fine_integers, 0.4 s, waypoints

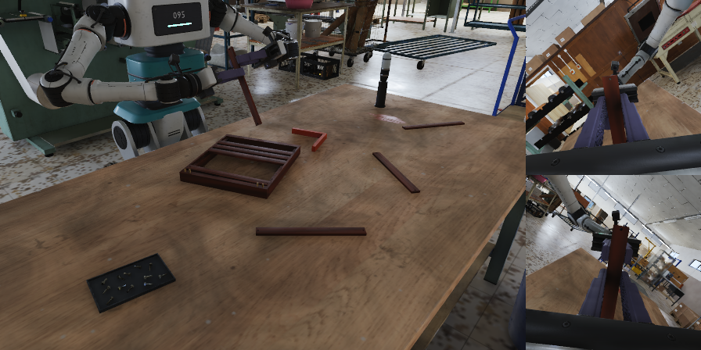R 449 -13 252, 0 100 0, 87 0 50, 23. L 430 5 286, -1 -100 0, -87 1 -49, 25. Base. Camera 1366 -863 559, -61 64 -47, 73 69 0
44949,-1289,25224,-9199,-15825,-15833,2347,43050,528,28608,9126,-15792,15696,2528,0,0,0

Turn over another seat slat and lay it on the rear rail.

44949,-1289,25230,-9195,-15825,-15836,4547,43049,528,28608,9129,-15794,15707,28,0,0,-1
